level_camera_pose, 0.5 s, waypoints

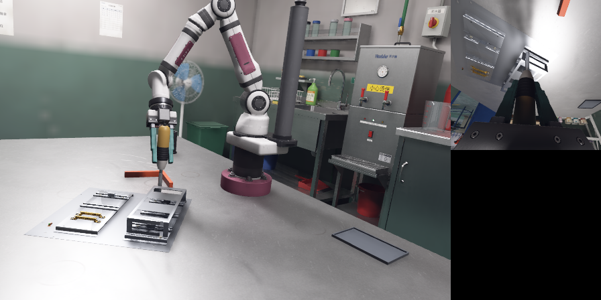R -149 252 925, 17 85 -50, 93 3 36, 33. Camera 376, 2 22 98, 100 -10 0
R463563481517585450593503536033

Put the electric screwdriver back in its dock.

R463559481516585450593503536001
